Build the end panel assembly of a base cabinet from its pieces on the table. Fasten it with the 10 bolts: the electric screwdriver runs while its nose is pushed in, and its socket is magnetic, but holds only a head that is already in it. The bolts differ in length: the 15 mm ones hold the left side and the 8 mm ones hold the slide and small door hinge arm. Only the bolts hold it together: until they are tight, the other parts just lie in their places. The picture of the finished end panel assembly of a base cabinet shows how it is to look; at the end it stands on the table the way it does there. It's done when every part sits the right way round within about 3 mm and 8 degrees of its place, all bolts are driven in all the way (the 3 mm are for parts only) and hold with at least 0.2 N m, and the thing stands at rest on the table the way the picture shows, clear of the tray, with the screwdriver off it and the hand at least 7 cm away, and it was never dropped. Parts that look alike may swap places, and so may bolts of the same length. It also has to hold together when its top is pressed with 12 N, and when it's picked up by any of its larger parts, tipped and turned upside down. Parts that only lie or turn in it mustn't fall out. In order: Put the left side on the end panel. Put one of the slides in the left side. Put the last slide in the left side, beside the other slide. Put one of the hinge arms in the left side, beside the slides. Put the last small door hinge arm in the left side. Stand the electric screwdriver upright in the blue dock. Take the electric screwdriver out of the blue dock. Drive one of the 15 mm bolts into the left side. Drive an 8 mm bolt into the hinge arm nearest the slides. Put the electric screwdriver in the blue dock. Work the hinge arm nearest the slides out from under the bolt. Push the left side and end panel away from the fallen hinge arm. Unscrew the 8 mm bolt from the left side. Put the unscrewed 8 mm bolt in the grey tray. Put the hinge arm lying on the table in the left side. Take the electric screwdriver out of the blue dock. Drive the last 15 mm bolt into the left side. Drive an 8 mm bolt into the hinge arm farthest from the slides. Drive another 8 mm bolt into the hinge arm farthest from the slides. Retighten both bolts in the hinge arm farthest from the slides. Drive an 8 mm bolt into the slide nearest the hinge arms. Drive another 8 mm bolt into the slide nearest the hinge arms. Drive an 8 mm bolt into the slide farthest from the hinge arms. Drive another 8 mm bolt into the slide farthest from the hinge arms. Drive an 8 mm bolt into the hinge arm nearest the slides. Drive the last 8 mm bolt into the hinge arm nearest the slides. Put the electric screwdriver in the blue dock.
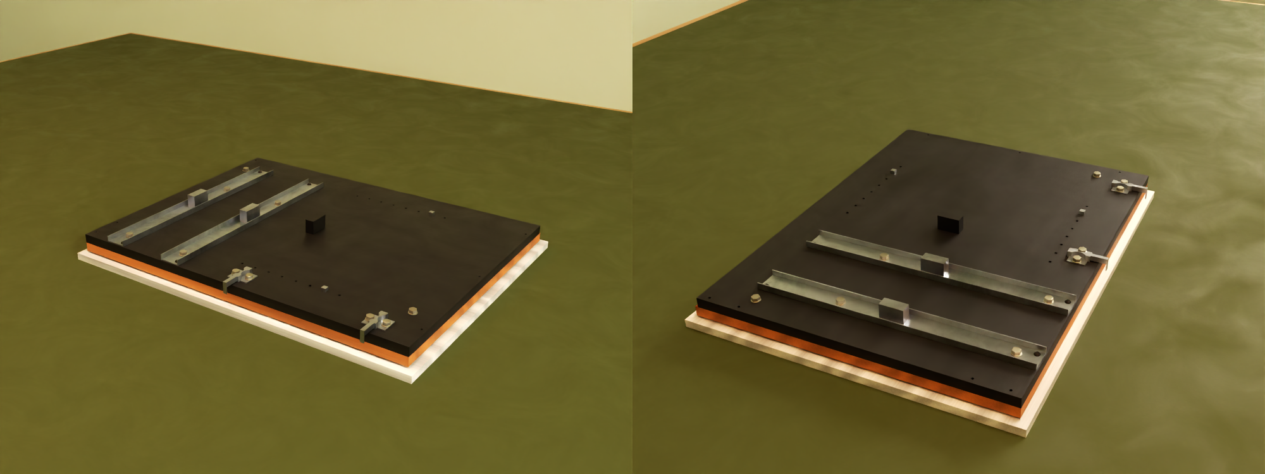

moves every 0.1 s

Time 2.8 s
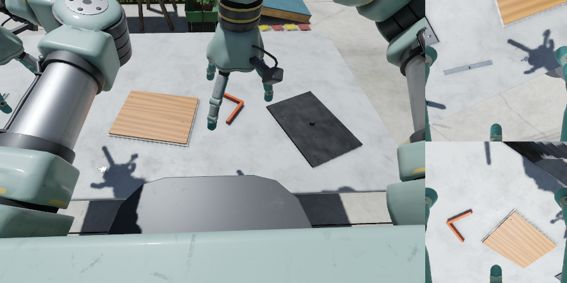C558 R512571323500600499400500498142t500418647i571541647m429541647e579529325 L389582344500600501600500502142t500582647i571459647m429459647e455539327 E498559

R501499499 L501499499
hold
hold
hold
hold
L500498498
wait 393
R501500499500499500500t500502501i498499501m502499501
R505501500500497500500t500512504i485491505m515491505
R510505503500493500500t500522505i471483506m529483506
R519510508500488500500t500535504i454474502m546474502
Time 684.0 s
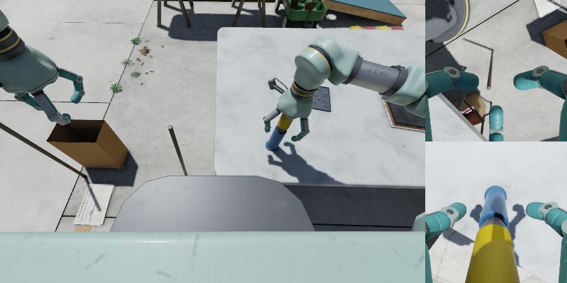C559 R555621338500600498599501512081t500452647i542524647m458524647e616562302 L412583323500600499400500501044t500530633i526485632m474485633e362536275 E500559

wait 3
Rt500505499i496497499m504497500
hold
Rt500505498i496497498m504497498
Rt500506495i495498496m505498496
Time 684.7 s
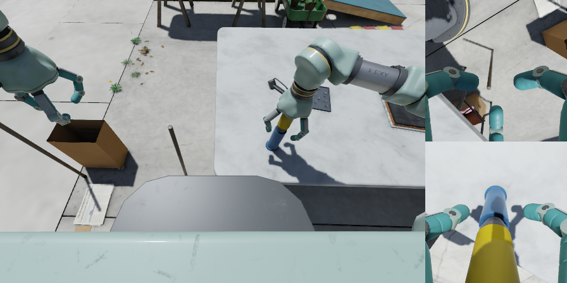C559 R555621338500600498599501512073t500456646i539522646m461522647e616562303 L412583323500600499400500501044t500530633i526485632m474485633e362536275 E500559

Rt500505494i495497494m505498494
Rt500505494i496498494m504498494
Rt500505494i496498494m504498494
Ri496498494m504498494
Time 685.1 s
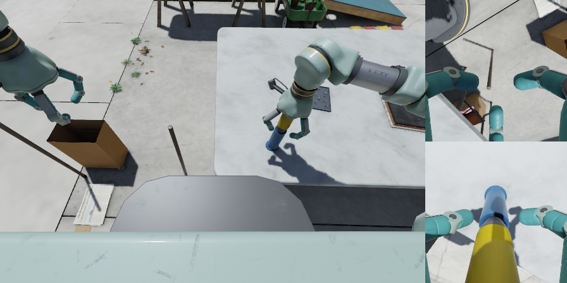C559 R555621338500600498599501512060t500463639i533519640m467519640e616562303 L412583323500600499400500501044t500530633i526485632m474485633e362536275 E500559

Ri496498494m504497494
Rt500501499i496498496m504497495
Rt500501498i496498497m504497497
Rt500502498i496498499m504498499
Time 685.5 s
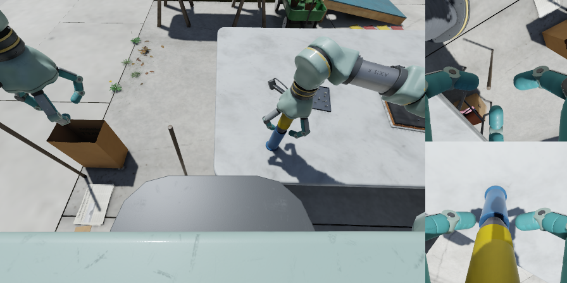C559 R555621338500600498599501512050t500466636i528516634m472516634e616562303 L412583323500600499400500501044t500530633i526485632m474485633e362536275 E500559

Rt500503497m504498499
Rt500504498i496497500m505497500
Rt500504499i496497500m505497500
Ri496497500
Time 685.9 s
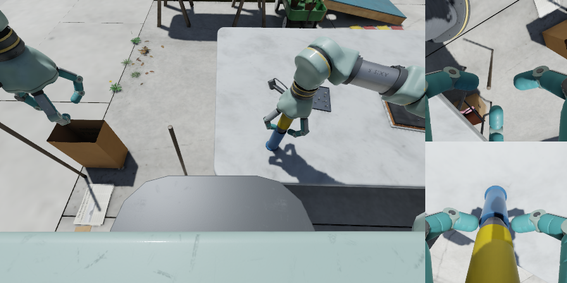C559 R555621338500600498599501512039t500470633i523513633m478513633e616562303 L412583323500600499400500501044t500530633i526485632m474485633e362536275 E500559

Rt500502500i495497500m505497500
Rt500506500i495498500m505497500
Ri495498500m501500500
Rt500501500i499500500m501499499
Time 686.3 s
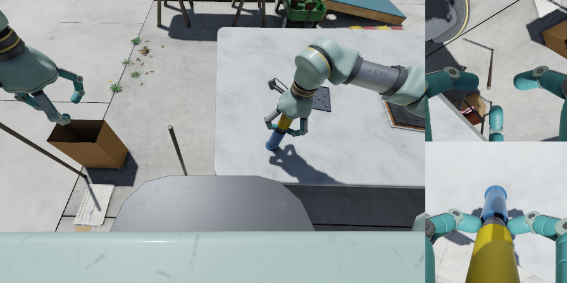C559 R555621338500600498599501512032t500473633i520511633m480511634e616562303 L412583323500600499400500501044t500530633i526485632m474485633e362536275 E500559

Rt500501498i496498497m505497497
Rt500503497i494496495m508495495
Rt500505497i493495495m509495495
hold
R500499499i494497496m507496496
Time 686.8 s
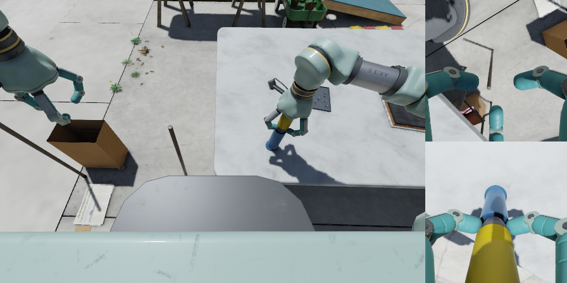C559 R555621338500600498599501512031t500474632i519511632m481511633e616562303 L412583323500600499400500501044t500530633i526485632m474485633e362536275 E500559

hold
hold
hold
hold
hold
hold
hold
hold
Rt500507497i490494495m511494494
Rt500514493i482489487m519489486
Rt500521487i474485477m527485476
Ri474485476m527485475
hold
Rt500520487
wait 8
R501498499
R501496499
R501493499
R500489499
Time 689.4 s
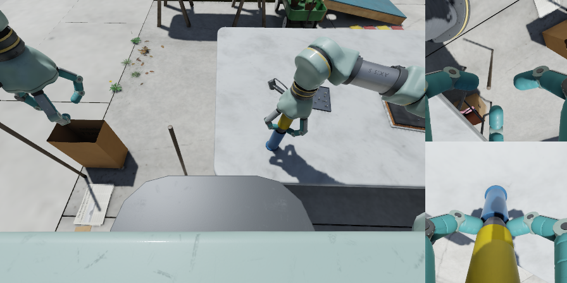C559 R555621338500600498599501512028t500475632i518511632m482511632e616562302 L412583323500600499400500501044t500530633i526485632m474485633e362536275 E500559

R500482499
R499476499
R499470499
R499465499
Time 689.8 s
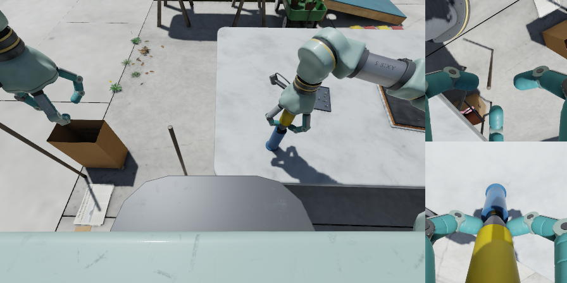C559 R557615342500600498599501511028t500475632i518511632m482511632e617559306 L414583328500600499400500502044t500530633i526485632m474485633e363536281 E500559

R500460499
R500456499
R501453499m527485476
R501453498
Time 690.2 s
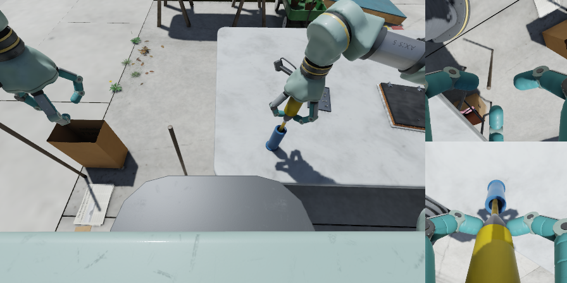C559 R557603342500600498599501512028t500475632i518511632m482511632e617551307 L414583328500600499400500502044t500530633i526485632m474485633e363536281 E500559

R501455497t500520486
R500458497
R500466498
R500474499
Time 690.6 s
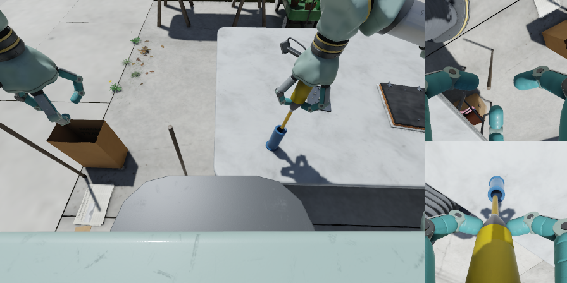C559 R555592337500600498599501513028t500476632i518511632m482511632e616544304 L412583323500600499400500501044t500530633i526485632m474485633e362536275 E500559

R500483499
hold
hold
hold
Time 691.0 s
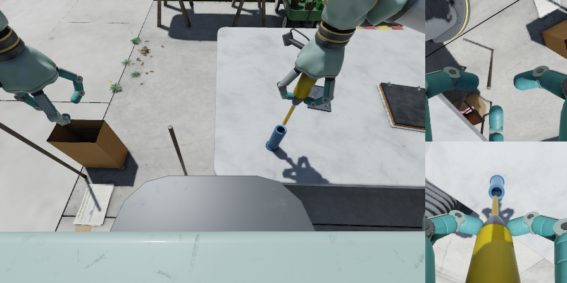C559 R557587341500600498599501511028t500476632i518511632m482511632e617541307 L414583328500600499400500502044t500530633i526485632m474485633e363536281 E500559

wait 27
Rm526485477
hold
hold
hold
hold
hold
hold
hold
hold
hold
hold
hold
hold
hold
hold
hold
hold
hold
hold
hold
hold
hold
hold
hold
hold
hold
B500498500
B501493500
B502486500
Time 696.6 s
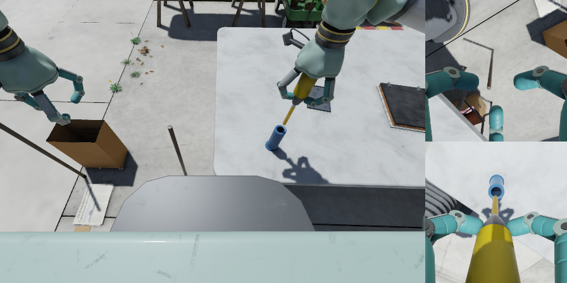C559 R557587341500600498599501511028t500476632i518511632m482511632e618541307 L414583328500600499400500502044t500530633i526485632m474485633e365536281 E500559

B502479500
B503472499
B504465499
B505458499
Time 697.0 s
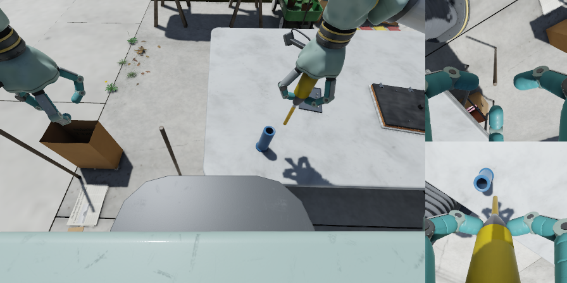C559 R562590339500600498599501512028t500476632i518511632m482511632e623544305 L419586324500600499400500501044t500530633i526485632m474485633e370539277 E500559

B505452500
B506447499
Ri474485477 B507442499
B507437499
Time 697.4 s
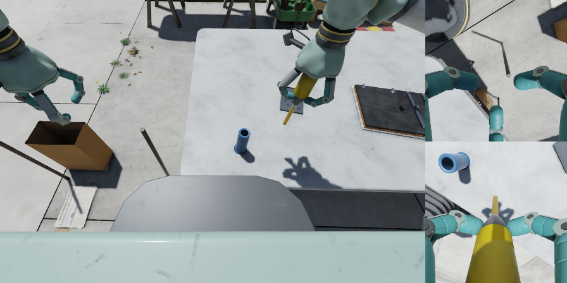C559 R556588334500600498599501511028t500476632i518511632m482511632e619542300 L413584321500600499400500502044t500530633i526485632m474485633e366537275 E500559

B507433499
B508430499
B508427499
B508425499
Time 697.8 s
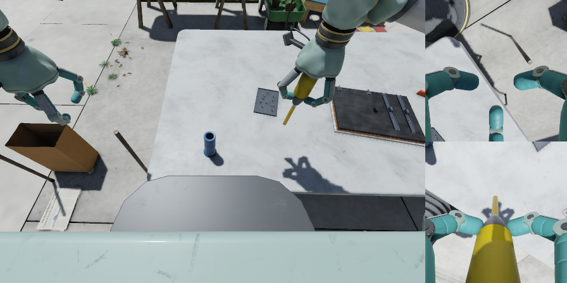C559 R559587336500600498599501512028t500476632i518511632m482511632e619541302 L416583322500600499400500501044t500530633i526485632m474485633e366536275 E500559

B508424499
B509424499
B509424499
B509424498
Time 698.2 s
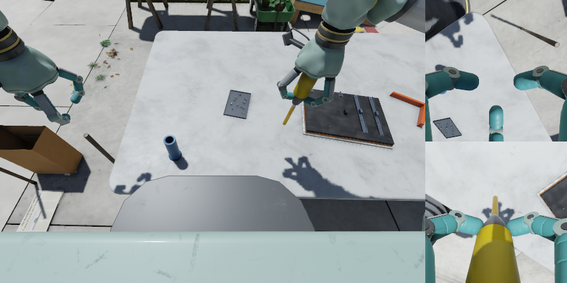C559 R558586340500600498599501512028t500476632i518511632m482511632e622540306 L416581326500600499400500501044t500530633i526485632m474485633e369535279 E500559

B508426498
B508428499
B507432499
Ri474484477 B507435499
